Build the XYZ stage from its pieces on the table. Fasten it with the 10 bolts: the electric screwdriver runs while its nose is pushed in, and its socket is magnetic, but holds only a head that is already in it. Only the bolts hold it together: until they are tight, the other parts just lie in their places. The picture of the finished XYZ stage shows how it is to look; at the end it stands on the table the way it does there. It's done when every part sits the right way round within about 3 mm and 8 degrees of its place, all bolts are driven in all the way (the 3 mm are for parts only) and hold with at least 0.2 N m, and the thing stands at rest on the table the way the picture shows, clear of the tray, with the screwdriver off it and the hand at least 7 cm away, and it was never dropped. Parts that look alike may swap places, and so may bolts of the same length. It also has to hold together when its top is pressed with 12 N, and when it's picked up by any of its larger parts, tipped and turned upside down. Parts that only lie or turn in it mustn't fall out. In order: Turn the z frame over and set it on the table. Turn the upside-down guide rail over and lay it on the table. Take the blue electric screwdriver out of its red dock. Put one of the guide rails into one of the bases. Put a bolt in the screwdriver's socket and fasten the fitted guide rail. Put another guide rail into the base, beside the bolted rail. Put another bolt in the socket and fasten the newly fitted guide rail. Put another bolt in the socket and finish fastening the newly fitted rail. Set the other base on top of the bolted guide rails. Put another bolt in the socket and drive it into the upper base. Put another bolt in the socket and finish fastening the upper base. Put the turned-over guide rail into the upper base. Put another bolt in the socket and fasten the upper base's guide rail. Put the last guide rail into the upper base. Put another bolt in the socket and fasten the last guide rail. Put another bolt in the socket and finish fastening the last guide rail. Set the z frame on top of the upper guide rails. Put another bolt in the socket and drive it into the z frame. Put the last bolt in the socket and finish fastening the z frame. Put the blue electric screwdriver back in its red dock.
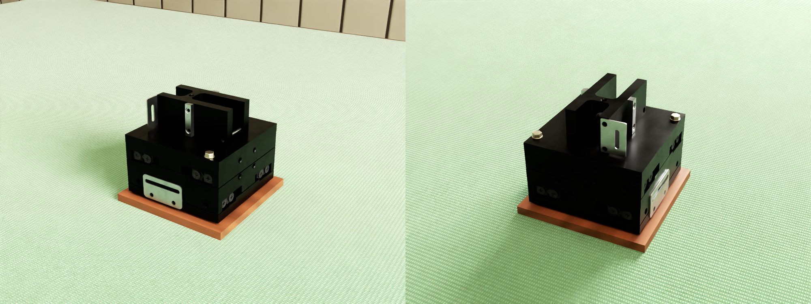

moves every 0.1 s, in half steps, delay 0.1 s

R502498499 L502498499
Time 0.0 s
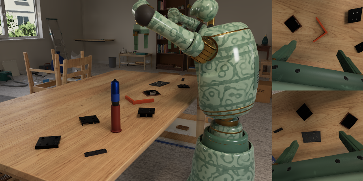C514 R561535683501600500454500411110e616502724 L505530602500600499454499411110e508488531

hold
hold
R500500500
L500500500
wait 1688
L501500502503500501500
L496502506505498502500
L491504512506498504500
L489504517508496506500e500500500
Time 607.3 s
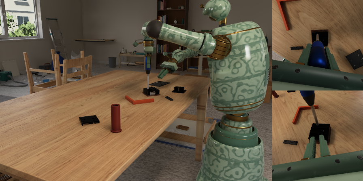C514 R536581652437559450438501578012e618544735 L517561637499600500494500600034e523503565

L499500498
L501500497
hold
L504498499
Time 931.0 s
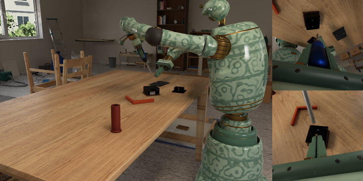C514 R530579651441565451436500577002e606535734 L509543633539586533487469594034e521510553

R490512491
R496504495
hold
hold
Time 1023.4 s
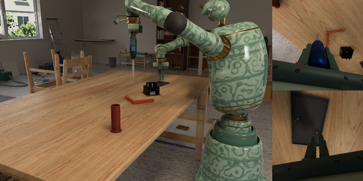C514 R545597705507600498597493476009e606522734 L494529570499600500493500600034e539496517

R505526507499500492500
R504526505499500496500
R501522502
R500518500
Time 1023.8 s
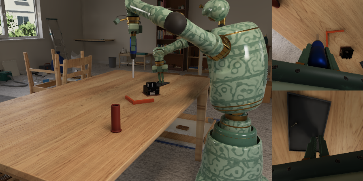C514 R546602707513599497596487476009e604525733 L494529570499600500493500600034e539496517

R500510500
R502504499
hold
hold
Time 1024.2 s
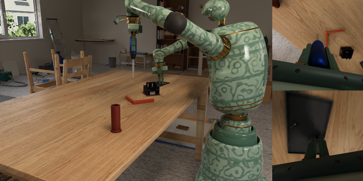C514 R546604706512599497596487477009e604527732 L494529570499600500493500600034e539496517

R500498500500500500497
hold
hold
R503504501500500500497
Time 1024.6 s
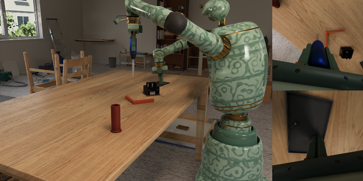C514 R546604706512599497596487476002e603526732 L495529570499600500493500600034e539496517

hold
hold
R501504502
R497504503
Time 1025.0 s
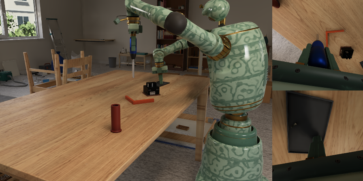C514 R546604707512599497596487477000e604526732 L495529570499600500493500600034e539496517

R495504504
R495504504
R494502506
R496502506
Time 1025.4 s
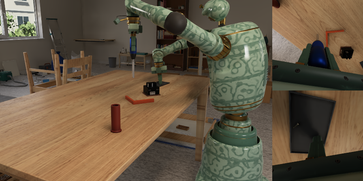C514 R544604707512599497596487477000e603527732 L495529570499600500493500600034e539496517

R497502503500500500514
R499502503500500500510
hold
hold
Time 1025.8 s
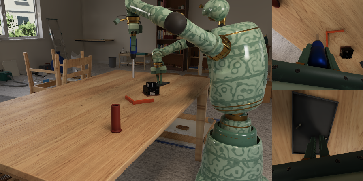C514 R543604708513599497596487476010e602527731 L494529570499600500493500600034e539496517

hold
R501498496501500504500
R500500494502500506500
R499500492503500508500
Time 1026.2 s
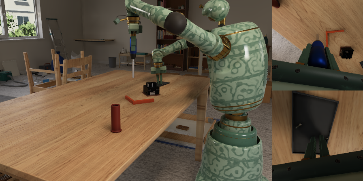C514 R543604708511599497597489476010e602527732 L494529570499600500493500600034e539496517

R499500490504500511500
R498502488503500514500
R498502488502500512500
R499502492501500508500
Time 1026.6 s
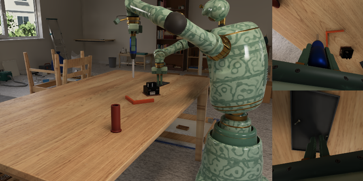C514 R543605706503600499597497476010e604527733 L494529570499600500493500600034e539496517

hold
R501500497
hold
R502500499500500500497
hold
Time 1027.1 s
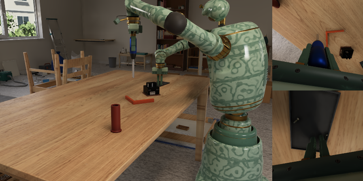C514 R543605705501600500597499476010e605528734 L494529570499600500493500600034e539496517

R500498500500500500497
R500498500
hold
hold
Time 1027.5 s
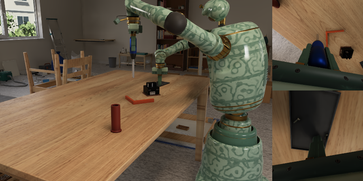C514 R542605705501600500597499476000e605528733 L494529570499600500493500600034e539496517

hold
hold
hold
R502498499500500500510
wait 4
R504494499
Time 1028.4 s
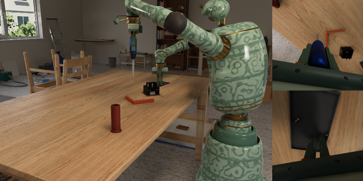C514 R543605705501600500597499476010e605528733 L494529570499600500493500600034e539496517

R505486496
R507472495
R509460495
R509454495
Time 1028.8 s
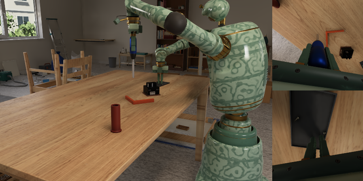C514 R543602704501600500597499476010e606526734 L494529570499600500493500600034e539496517

R509456495
R509468495
R508480497
R504490499
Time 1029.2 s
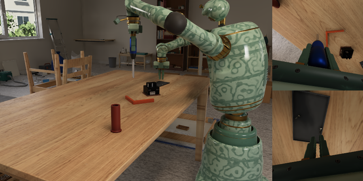C514 R545594703501600500597499476010e607522735 L494529570499600500493500600034e539496517

hold
hold
hold
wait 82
R502500499500504500500
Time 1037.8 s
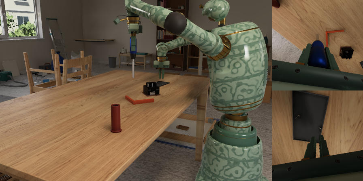C514 R545593703501600500597499476010e608521735 L494529570499600500493500600034e539496517

R504504501499512498500
R508510504496526495500
R510516505495542491500
R513522506494550489500
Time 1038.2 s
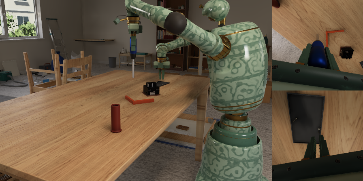C514 R546595704503600498593496464010e608522735 L494529570499600500493500600034e539496517

R513524506494548489500
R511526507495538491500e500514500
R508526504498524494500
R504524501499510496500
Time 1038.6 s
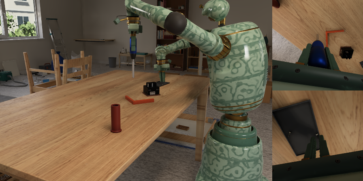C514 R548600705509599492577488437010e608526736 L494529570499600500493500600034e539496517

R504518499
R502512499500500500500
R500508500
hold
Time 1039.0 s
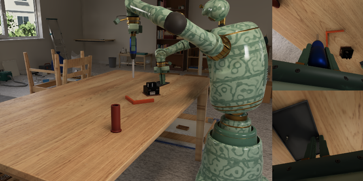C514 R548604705510599492575487435010e607528735 L494529570499600500493500600034e539496517

hold
R502498499500500500497
R502498499500500500505
R502500499500500500505
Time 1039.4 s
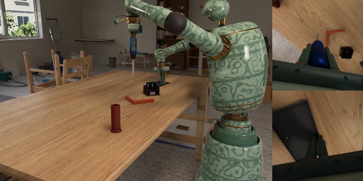C514 R548604705510599492575487435005e607529735 L494529570499600500493500600034e539496517

R502502499500500500505
R502502499500500500505
R502502499500500500490
R500500500
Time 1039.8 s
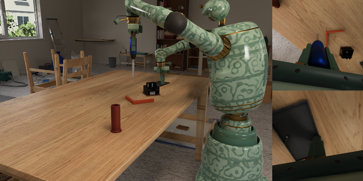C514 R548604705510599492575487435000e607528735 L495529570499600500493500600034e539496517

hold
hold
hold
hold
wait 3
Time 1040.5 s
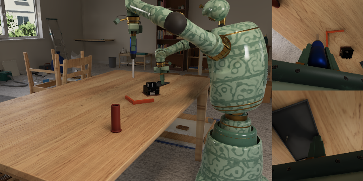C514 R548604705510599492575487435000e607528735 L495529570499600500493500600034e539496517

hold
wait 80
R502498499
R502496499
R502492499500496500500
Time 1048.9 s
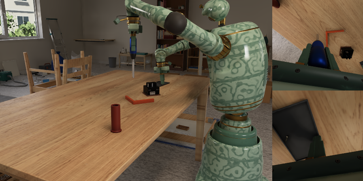C514 R548604705510599492575487435000e607528735 L494529570499600500493500600034e539496517

R502486499499486503500
R502482499499470504514
R500482500498452507508
R498482501496434508511
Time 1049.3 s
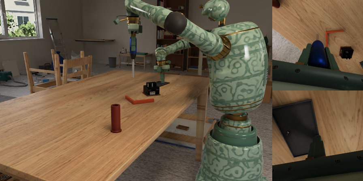C514 R548601705509599493584489448000e608527735 L494529570499600500493500600034e539496517

R498484501497420510500
R496484501500412511517
R496484501500408511500
R496482501501408508506
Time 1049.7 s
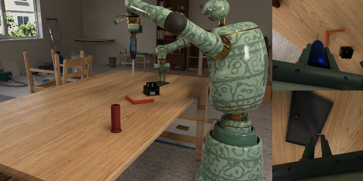C514 R547598705506600496600494503017e608523736 L494529570499600500493500600034e539496517

R498484501501408508500
R498484501501414508504
R500488500502424506500
R500488500503440503500
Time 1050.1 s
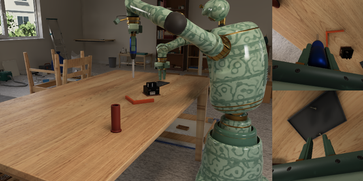C514 R547595705502600498578500562027e609520736 L494529570499600500493500600034e539496517

R500492500503460501500
R500494500501476502500
hold
R502498499500498500504
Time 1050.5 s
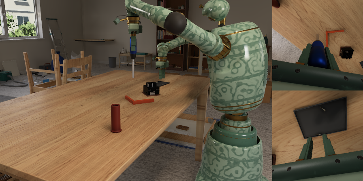C514 R546594705501600500559500581027e609518735 L494529570499600500493500600034e539496517

hold
hold
R503498501500500500497
hold
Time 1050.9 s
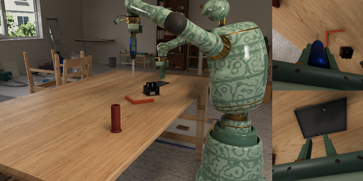C514 R547594705501600500559500581031e609517735 L494529570499600500493500600034e539496517

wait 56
R500500500
R499504498
R501510497500500500503
R502518499
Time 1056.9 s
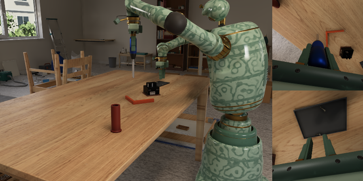C514 R546594705501600500559500581028e608518735 L494529570499600500493500600034e539496517

R500524500501502502497
R499526498
R501526497
R502526499e495508498
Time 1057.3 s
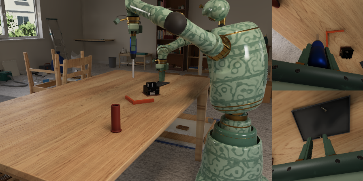C514 R546599705500600500560500580028e608520735 L494529570499600500493500600034e539496517

R502526499
R502522499
R503516501500500500503
R501508502
